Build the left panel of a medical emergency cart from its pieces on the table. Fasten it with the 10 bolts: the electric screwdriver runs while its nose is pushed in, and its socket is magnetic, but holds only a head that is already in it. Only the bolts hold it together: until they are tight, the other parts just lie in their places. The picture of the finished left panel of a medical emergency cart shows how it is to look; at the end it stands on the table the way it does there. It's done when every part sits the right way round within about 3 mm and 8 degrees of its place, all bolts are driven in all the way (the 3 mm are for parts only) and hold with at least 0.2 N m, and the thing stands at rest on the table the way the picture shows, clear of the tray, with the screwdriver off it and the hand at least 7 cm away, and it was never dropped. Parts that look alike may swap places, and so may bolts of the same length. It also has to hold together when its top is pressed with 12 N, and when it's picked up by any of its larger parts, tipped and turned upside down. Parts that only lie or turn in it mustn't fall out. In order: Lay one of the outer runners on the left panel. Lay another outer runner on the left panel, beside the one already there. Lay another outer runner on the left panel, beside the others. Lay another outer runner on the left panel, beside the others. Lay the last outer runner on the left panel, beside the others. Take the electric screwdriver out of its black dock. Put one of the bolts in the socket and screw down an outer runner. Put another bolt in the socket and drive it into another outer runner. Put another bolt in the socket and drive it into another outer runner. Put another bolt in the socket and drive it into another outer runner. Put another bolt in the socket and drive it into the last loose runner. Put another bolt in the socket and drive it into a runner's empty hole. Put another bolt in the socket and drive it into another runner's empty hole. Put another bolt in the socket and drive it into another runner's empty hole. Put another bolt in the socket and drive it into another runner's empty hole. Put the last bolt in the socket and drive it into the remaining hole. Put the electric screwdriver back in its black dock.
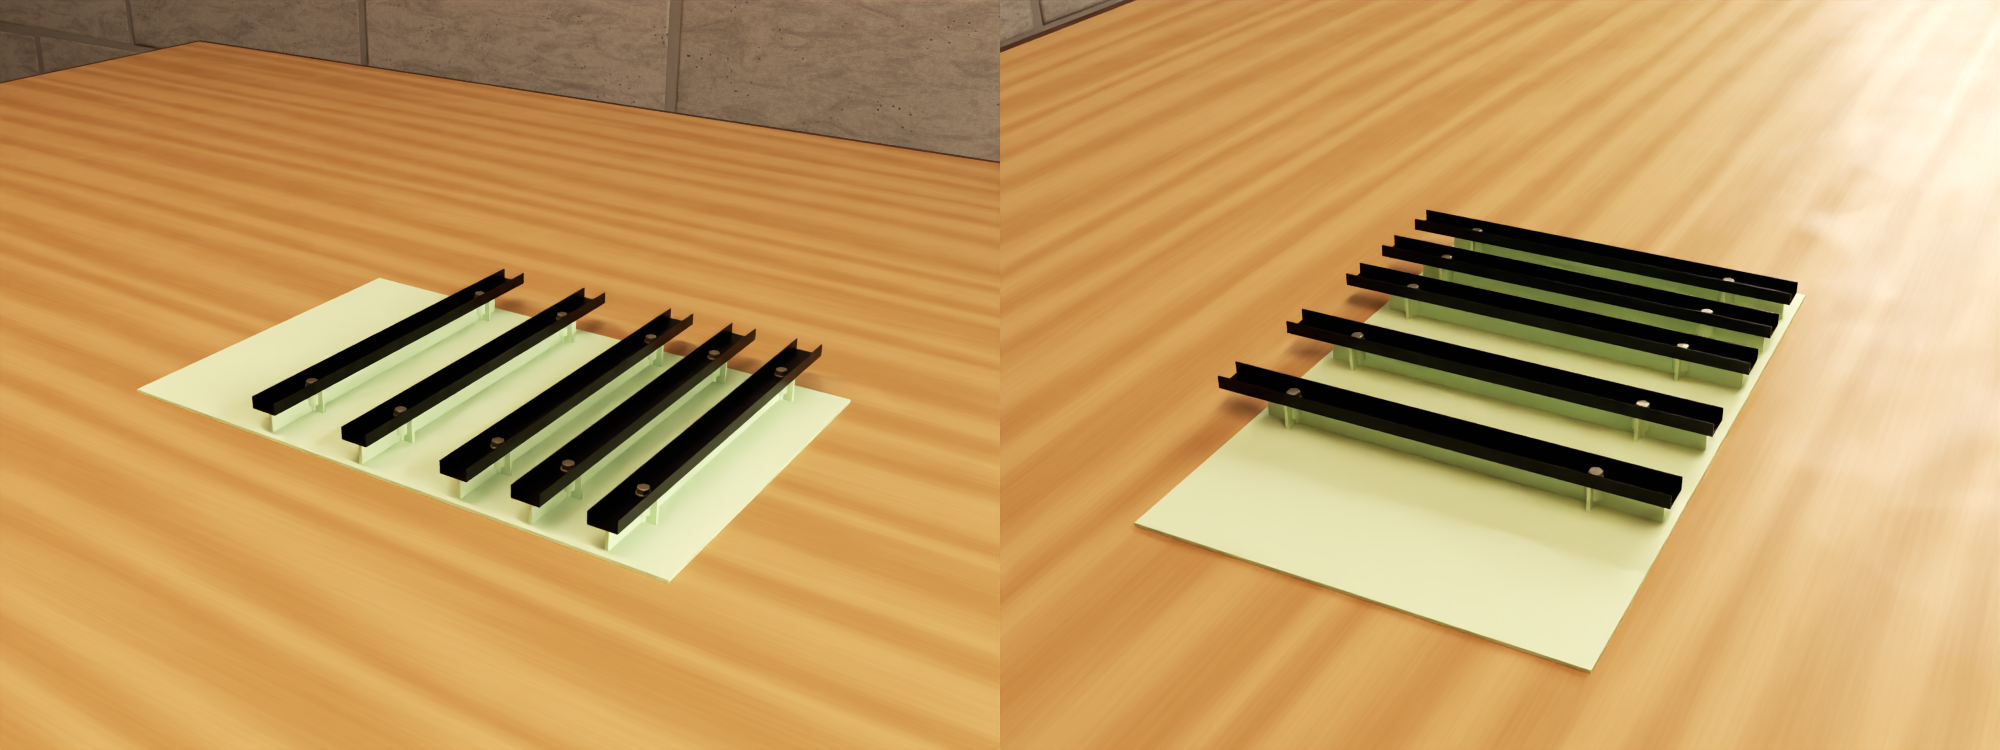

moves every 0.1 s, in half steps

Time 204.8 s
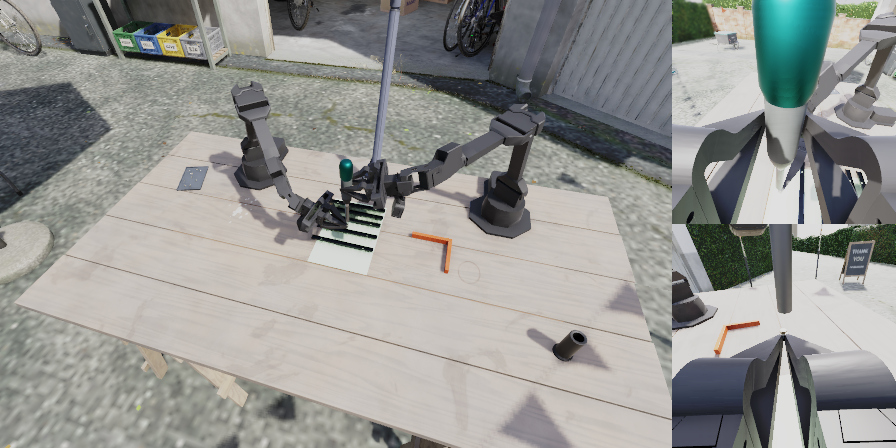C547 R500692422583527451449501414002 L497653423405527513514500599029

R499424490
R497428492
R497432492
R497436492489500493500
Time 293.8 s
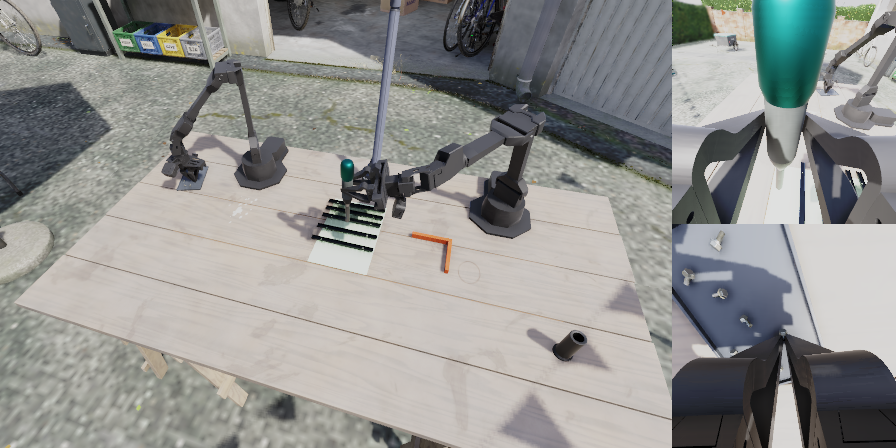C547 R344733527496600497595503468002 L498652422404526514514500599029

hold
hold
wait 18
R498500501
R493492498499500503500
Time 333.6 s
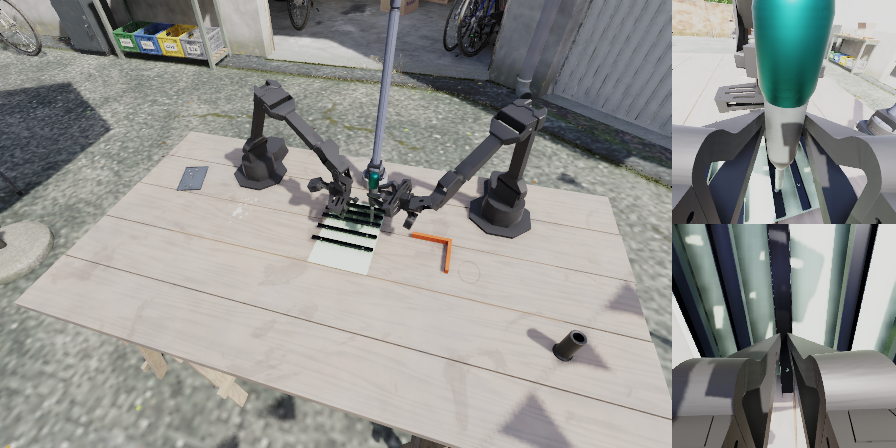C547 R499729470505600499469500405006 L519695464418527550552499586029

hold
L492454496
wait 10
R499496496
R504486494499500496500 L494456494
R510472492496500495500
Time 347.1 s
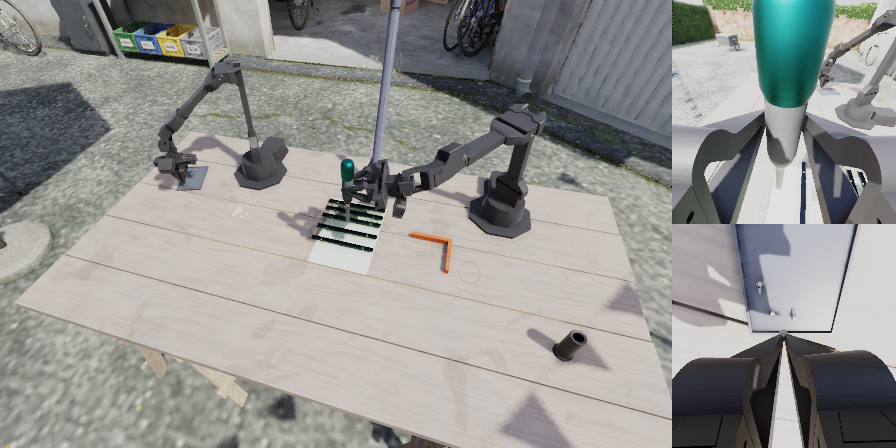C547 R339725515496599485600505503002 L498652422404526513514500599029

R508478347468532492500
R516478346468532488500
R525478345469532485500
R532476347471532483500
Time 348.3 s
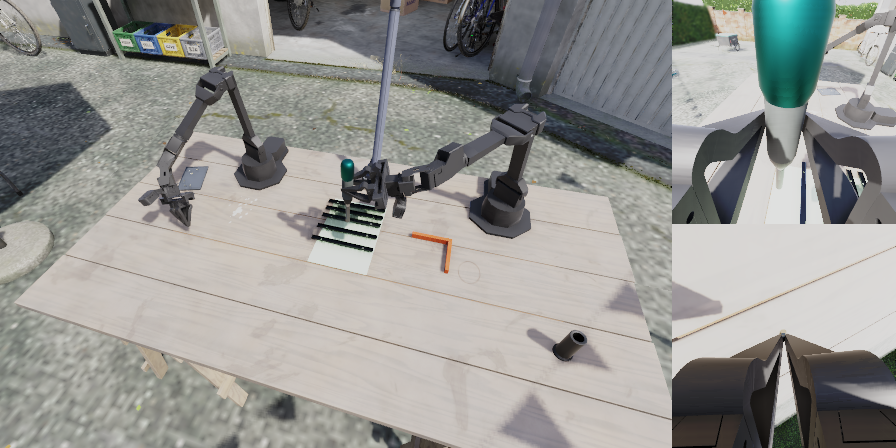C547 R365718450518583447579456458002 L498652422404526513514500599029

R599464383486526460500
R605462387487524458500
R611460392491524455500
R617456398492522454500
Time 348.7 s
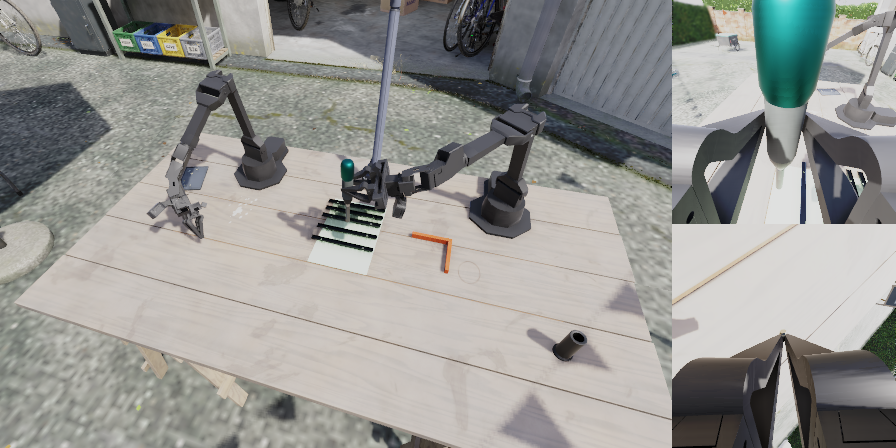C547 R383715434530575441559437450002 L498652422404526513514500599029

R622454405494522453500
R626454412496520453500
R629456419500520451500
R631458427501520449500
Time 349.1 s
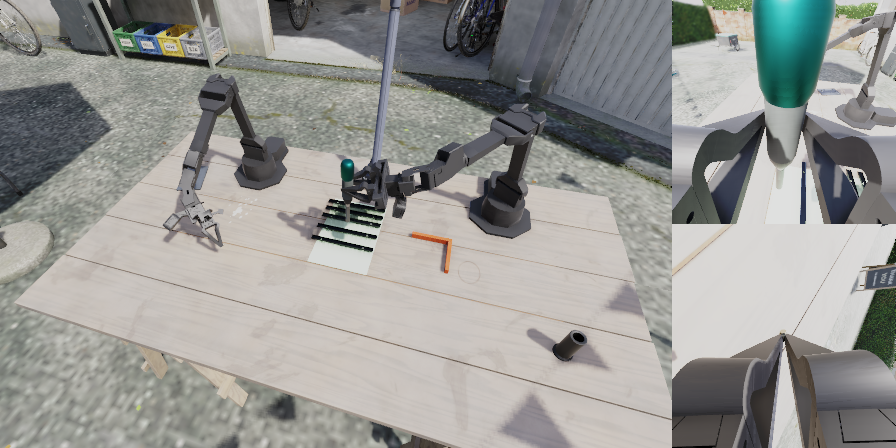C547 R403711422542566437534425443002 L498652422404526513514500599029

R635458436505518447500
R637458444507516447500
R640458451511516447500
R642456459513516447500
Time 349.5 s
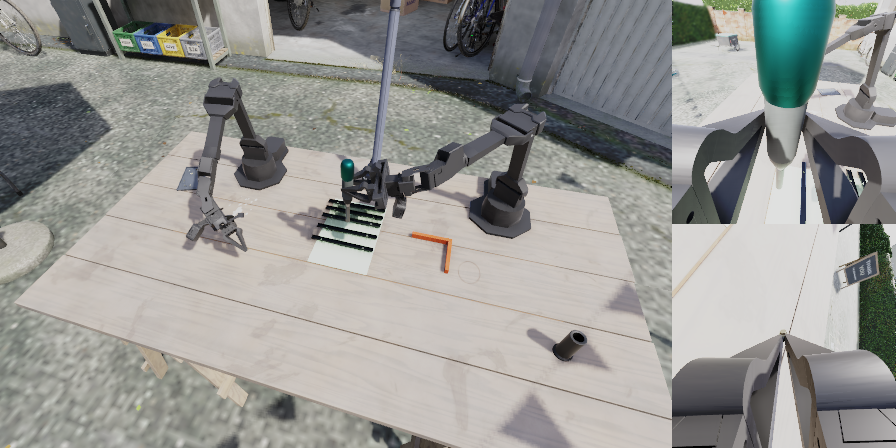C547 R425708415553557437505424435002 L498652422404526513514500599029

R646454464515514446500
R648454468518512447500
R650454473520512447500
R649454484522510448500
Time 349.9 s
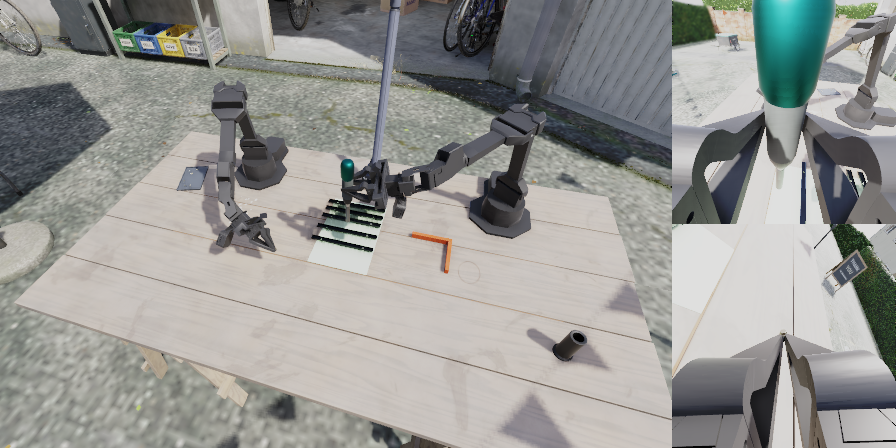C547 R448704411564547439479435427002 L498652422404526513514500599029

R651454496526510447500
R650454505528508448500
R648452510530508447500
R647454515533506448500
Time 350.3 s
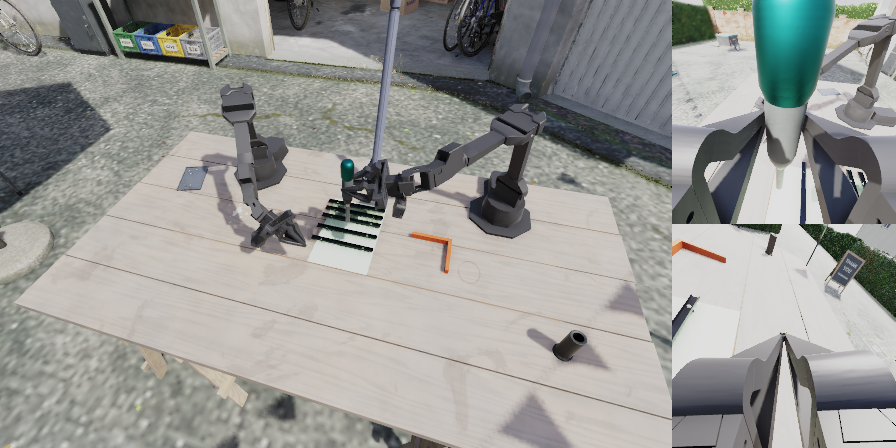C547 R471700413573539444459459418002 L498652422404526513514500599029

R644456520534506450500
R638456526534504452500
R627454530532504457500
R605438527525502462500
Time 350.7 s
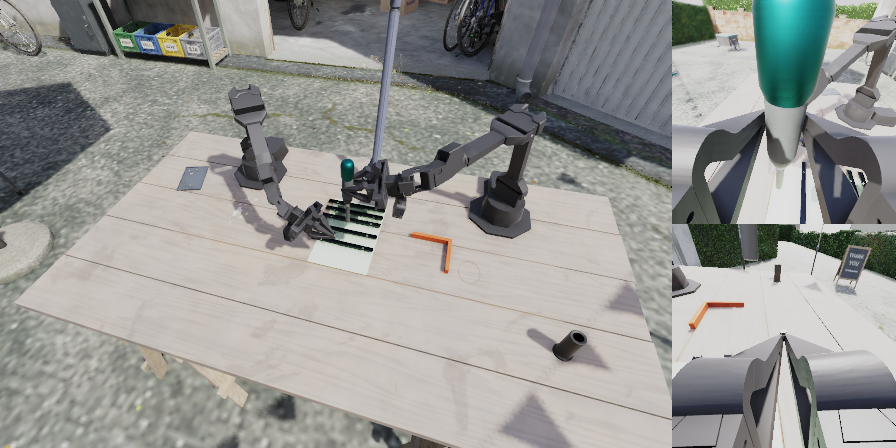C547 R492697418580531450451488414002 L498652422404526513514500599029

R579422521515502469500
R549418513505502479500
R527420503499502485500
R513420500
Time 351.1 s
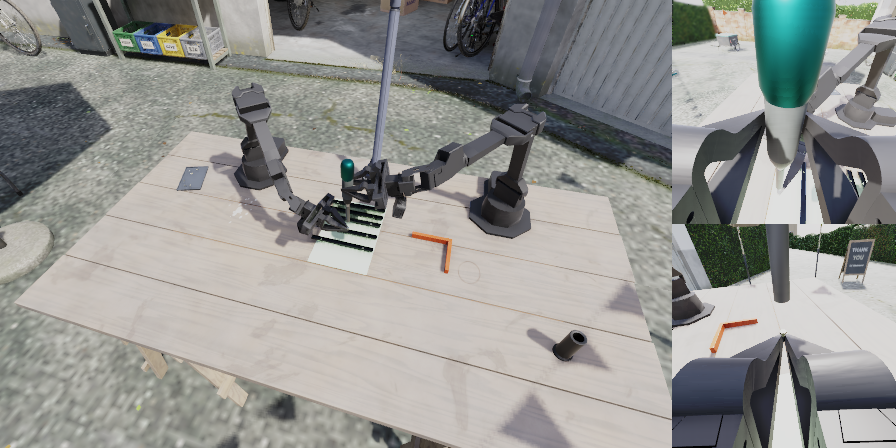C547 R500693421583528451449501414002 L498652422404526513514501599029

R508426497
R506434498
R506442498
hold
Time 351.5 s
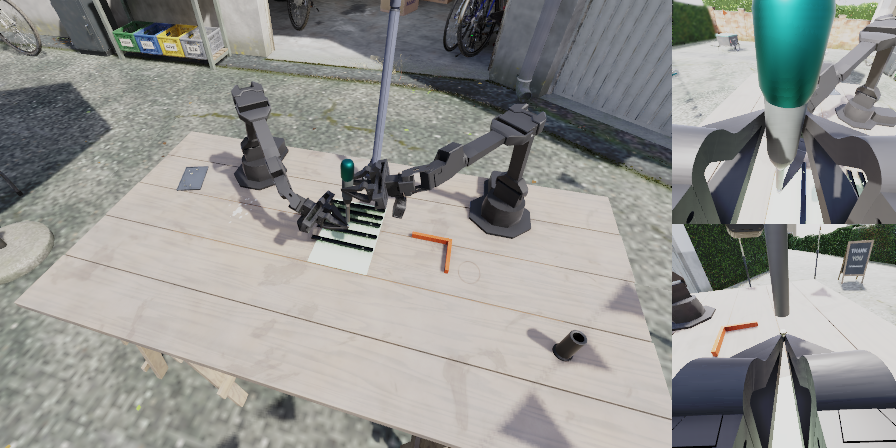C547 R500691421583528451449501414002 L498652422404526513514501599029

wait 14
R503446497
R500444494
R498436494
R495426493492502494500
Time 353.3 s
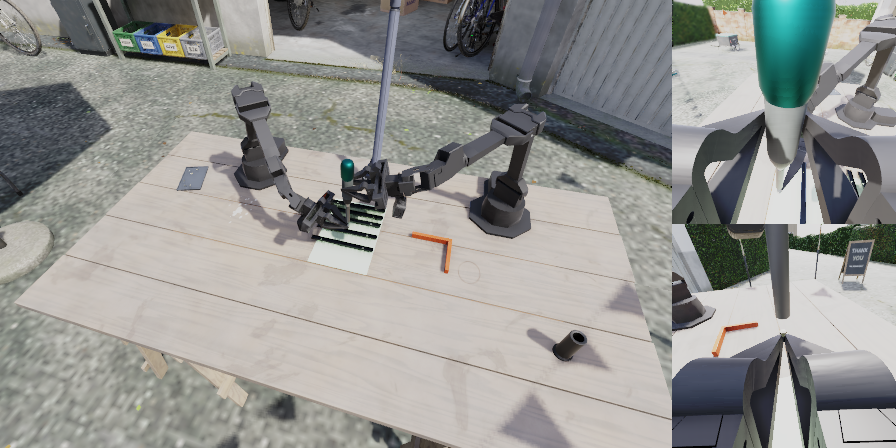C547 R500690421583528451449501414002 L498652422404526513514501599029

R494424494
R495426493
R495430493489502493500
R498434494
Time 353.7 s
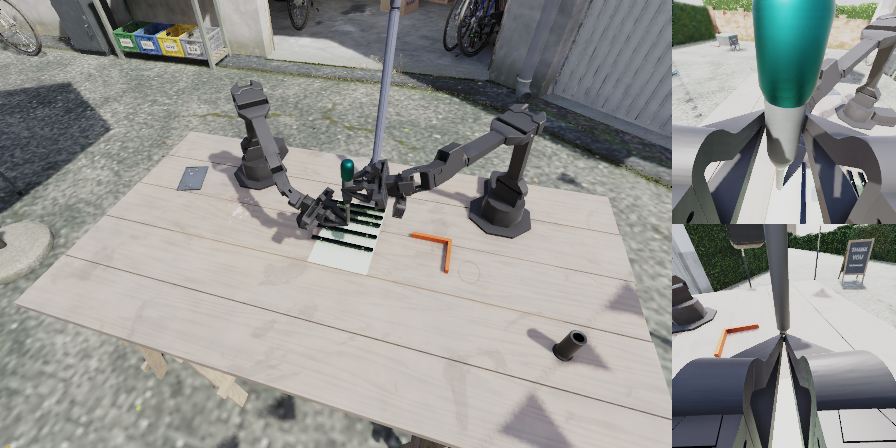C547 R500687421582528451449501414002 L498652422404526513514501599029

R498436494
hold
R498442494489500493500
hold
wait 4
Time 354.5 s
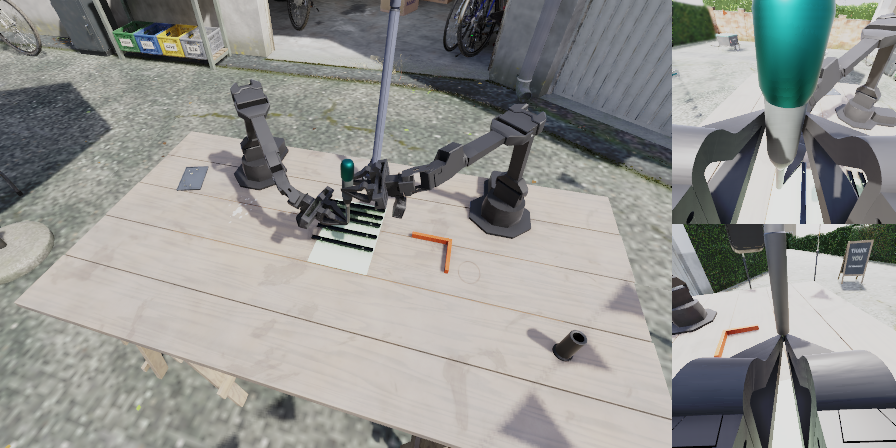C547 R500686421583528451449501414002 L498652422404526513514500599029

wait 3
R499444496
R497450499492500494500 L504468501
R498454501 L504476501499498504500
R496452501 L504482499
R498450501490500495500 L504486499499500503500
R497442499489500493500 L503488497
R499438496 L503486497
R500446494 L502480495497500503500
R502454493493500492500 L502474495496500506500
R502454493493498492500 L501472496496502506500
R502452493493494492500 L501472496496506506500
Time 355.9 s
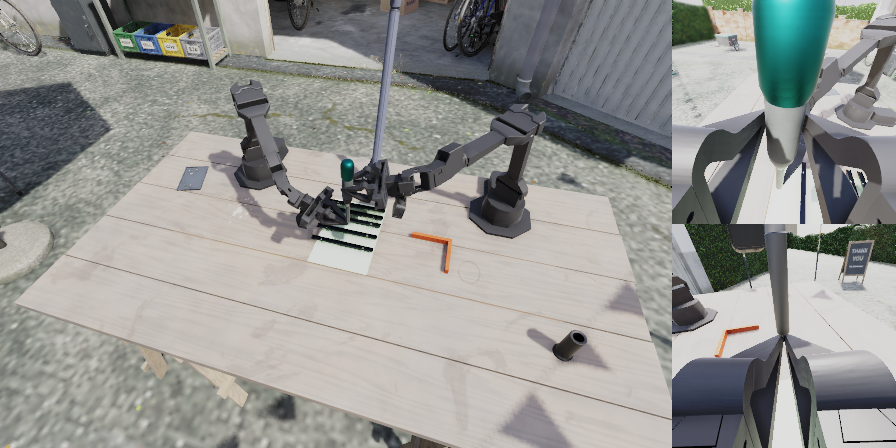C547 R500686421583528451449501414002 L498652422404526513514500599029

R503452490493488492500 L501474497496512506500
R505452490491482493500 L501476497496518506500
R506454492491478493500 L501478497497522503500
R506454492491476493500 L502478499497522503500
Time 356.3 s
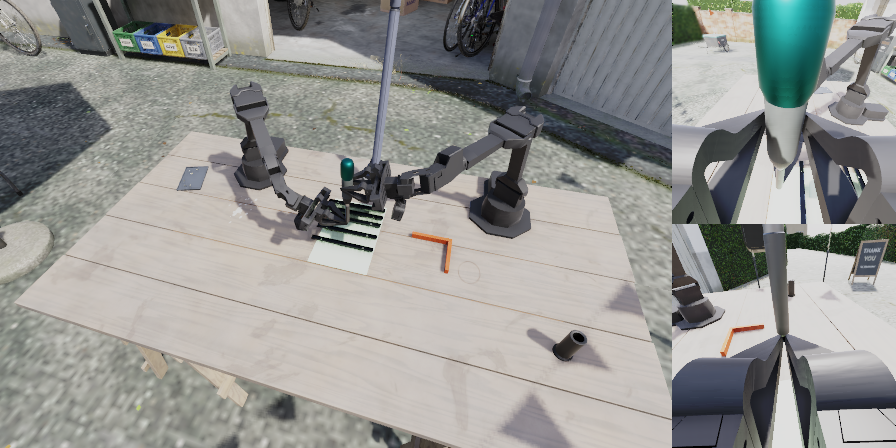C547 R500686421587527458456501410001 L498652422406526522522501597029

R506454492491476493500 L502478499497522503500
R506454492491476493500 L502478499498522505500
R504454492491478493500 L502478499498522505500
R504454492491478493500 L503478501498522505500
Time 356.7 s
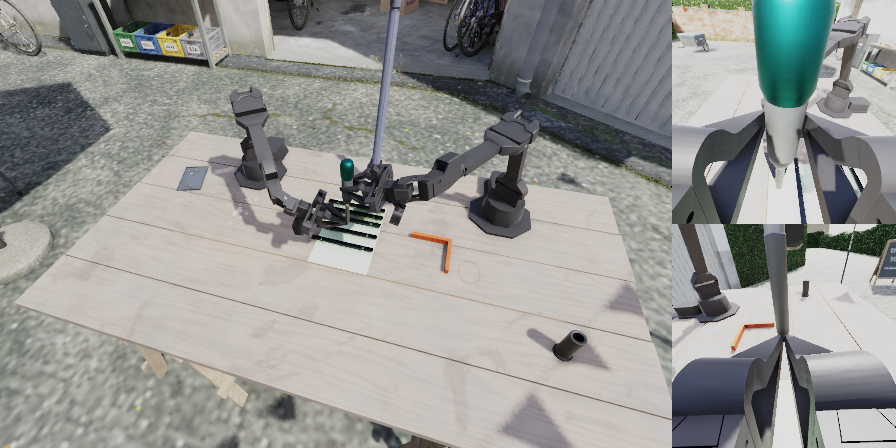C547 R500686420592527470468501405001 L498652423409526533534500594029

R504454492491478493500 L503478501498522505500
R504454492491478493500 L504478501498524505500
R504454492492478494500 L503478501498524505500
R504454492492478494500 L503478501497524503500
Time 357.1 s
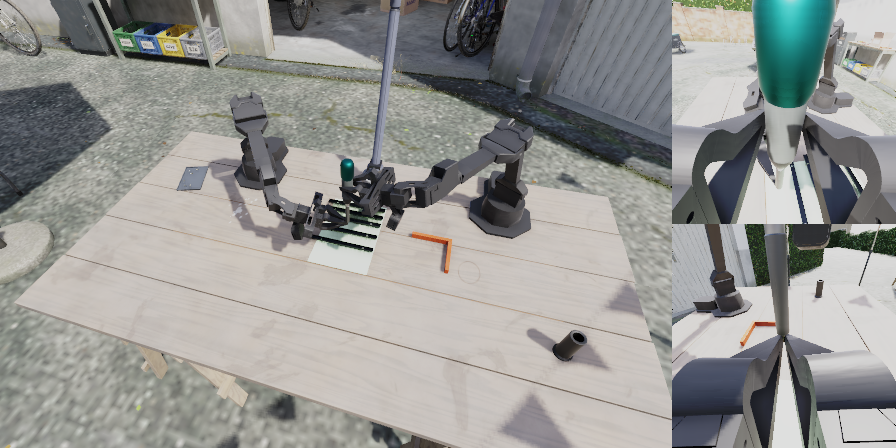C547 R501686420595526481480500402002 L498652423414526545546500589029

R504454492491476493500 L503476501498522505500
R504454494491476493500 L503476503499522504500
R504454494493480492500 L505476502498520505500
R503454497494486494500 L506476504498516505500
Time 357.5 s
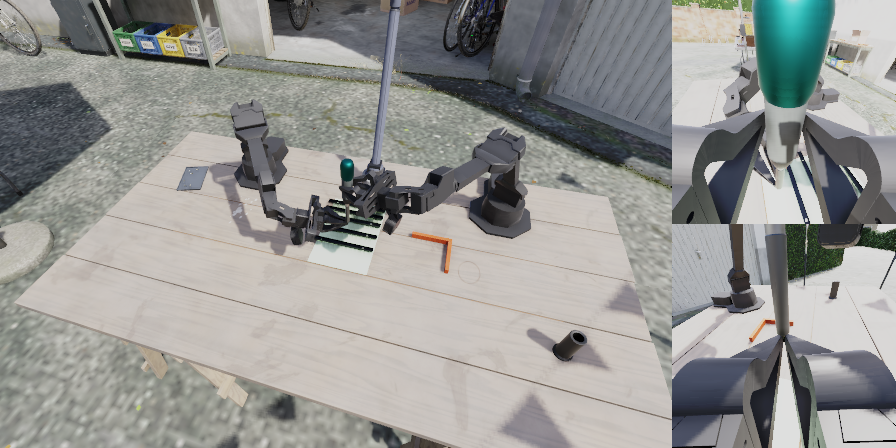C547 R501685420596526493493500400002 L498652423420526555557500582029

R503448501491492493500 L507470508
R504442505489498493500 L508466510496502506500
R503440503489502493500 L508466510496496506500
R503442501489504493500 L507466508
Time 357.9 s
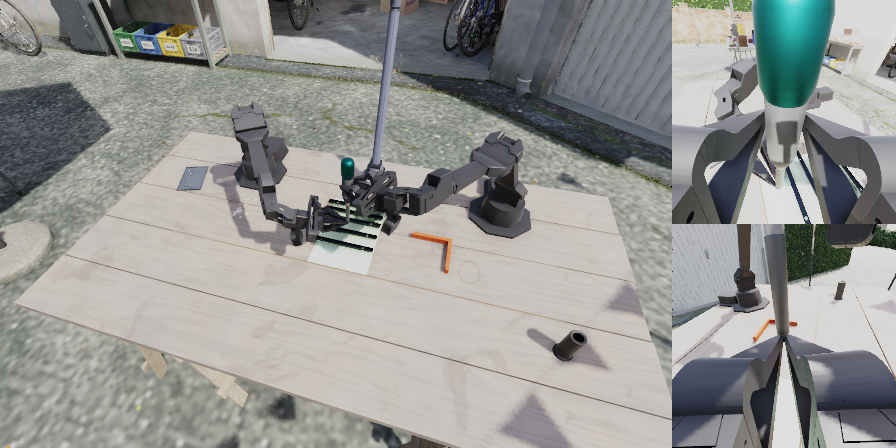C547 R501685420597526496496500400002 L498652424422526557560501580029

R500450500492504494500 L507464508496496508500
R499456498492504494500 L507460508496498508500
hold
R500452500492502494500
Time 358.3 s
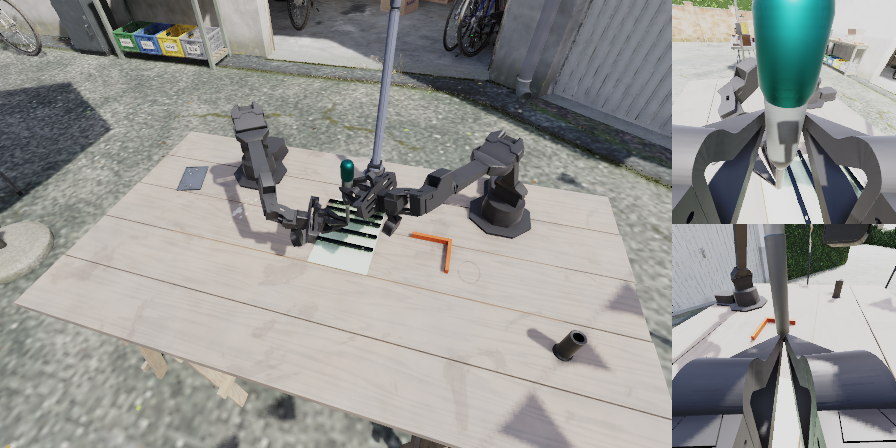C547 R501686420596526495495500400002 L498653423421526556558500582029

hold
L508456510497500510500
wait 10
R501450502
R501446504489500493500 L508458512496500508500
R501440504 L508460512494500508500
R502438506489504491500 L508462512494496508500
R502436506489508491500 L508462510494492506500
R502436506489514491500 L508460510496486508500
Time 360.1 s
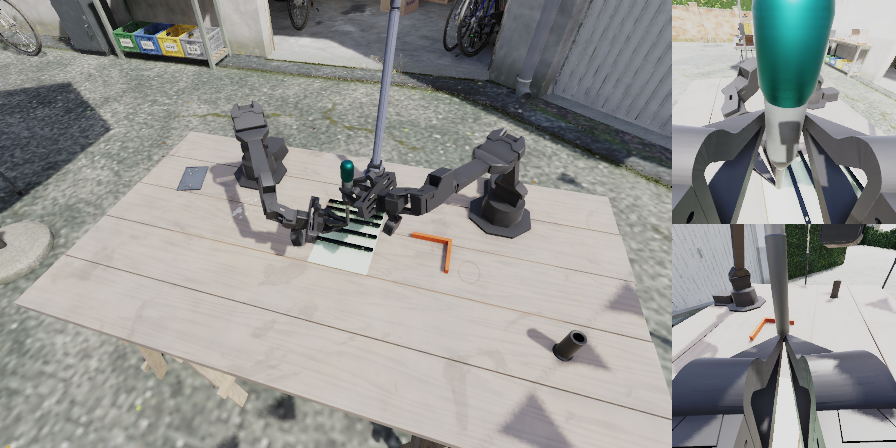C547 R501686420596526492492500400001 L498653423420526554556500583029

R502436506491520493500 L508460510496482508500
R500438506491522493500 L507460508496478508500
R500438506491524493500 L507462508496478508500
R500440506491524493500 L507462508496478508500
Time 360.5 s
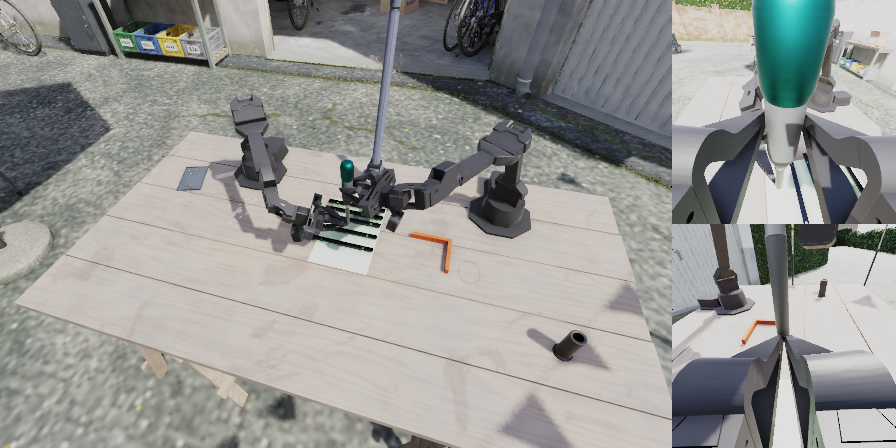C547 R501686420595526481481500402001 L498653423414526544545500589029

R500440506491524493500 L507462508496478508500
R500440506491524493500 L507462508496478508500
R500442506491524493500 L507462508498476507500
R500442506491522493500 L507464508498476507500
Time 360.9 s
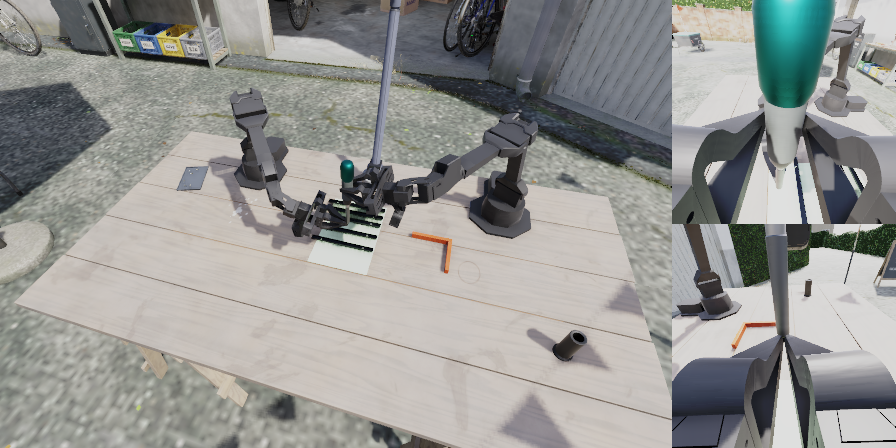C547 R500686420591527469468500405002 L498653422409526532534500594029

R500442506491522493500 L507464508498476507500
R500442506491522493500 L507464508498476505500
R500442506491524493500 L507464508498478505500
R501442508493524492500 L507466508498478505500
